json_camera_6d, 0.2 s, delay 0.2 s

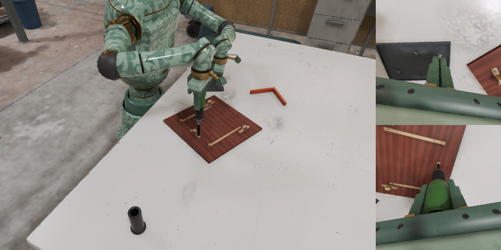R 44 -80 987, -1 73 68, -45 61 -66, 36. L 154 -216 1352, -1 74 68, -22 66 -72, 2. Base. Camera 792, 0 -74 -68
{"right": {"position": [0.044, -0.080, 0.987], "rotation": [0.895, 0.309, -0.322, -0.447, 0.605, -0.659], "gripper": 0.036}, "left": {"position": [0.154, -0.216, 1.352], "rotation": [0.974, 0.160, -0.158, -0.225, 0.657, -0.720], "gripper": 0.002}, "base": [0.000, 0.000, 0.000]}

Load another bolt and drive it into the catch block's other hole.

{"right": {"position": [0.044, -0.075, 0.991], "rotation": [0.895, 0.309, -0.323, -0.447, 0.605, -0.659], "gripper": 0.001}, "left": {"position": [0.154, -0.223, 1.319], "rotation": [0.863, -0.259, 0.433, 0.496, 0.593, -0.634], "gripper": 0.000}, "base": [0.000, 0.000, 0.000]}
